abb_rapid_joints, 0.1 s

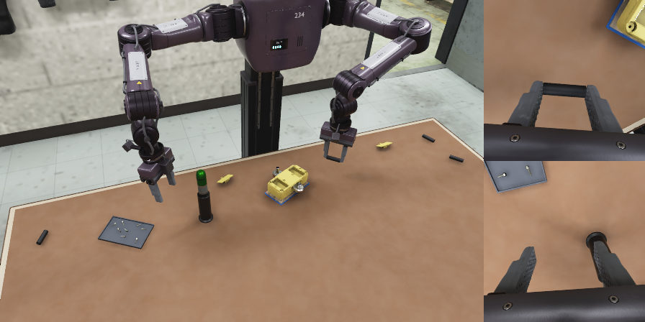R joints 102 76 -112 77 -75 11 41, 471 -518 921, 9 11 -99, -77 64 1, 66. L joints 90 25 -108 102 -73 -4 -57, 426 73 860, -1 1 -100, -69 -73 0, 48. Torso joints 739. Base. Camera 1326 -548 1736, -72 23 -65, 31 95 -1
T_ROB_R: MoveAbsJ [101.8,76.1,-112.0,76.9,-75.0,11.3,41.4], vmax, fine, tool0;
T_ROB_R: g_MoveTo 65.5;
T_ROB_L: MoveAbsJ [89.8,25.0,-107.7,101.9,-72.8,-4.0,-57.1], vmax, fine, tool0;
T_ROB_L: g_MoveTo 48.0;
Set_torso [739.1];
Set_base [0.0,0.0,0.0];

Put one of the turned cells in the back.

T_ROB_R: MoveAbsJ [102.0,76.2,-111.9,76.9,-75.3,11.3,41.4], vmax, fine, tool0;
T_ROB_L: MoveAbsJ [89.9,16.4,-107.3,97.8,-72.7,-2.4,-60.8], vmax, fine, tool0;
T_ROB_L: g_MoveTo 40.1;
Set_torso [737.3];
Set_base [0.0,-0.1,0.0];
